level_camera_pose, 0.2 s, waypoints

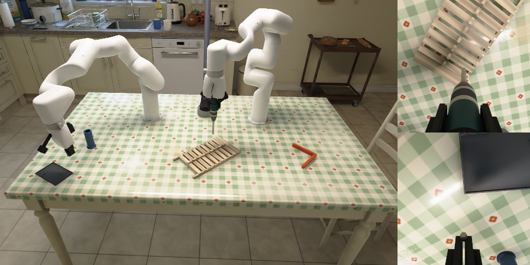R -576 762 962, 8 99 11, -81 0 59, 2. L 77 629 1154, 1 100 0, -95 1 31, 34. Camera 891, 0 57 82, 100 -1 0
R356690491508599511419500559002 L519657538501600500405501531034

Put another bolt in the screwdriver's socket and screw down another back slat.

R367686493504599510407500538000 L519657538501600500405501531000
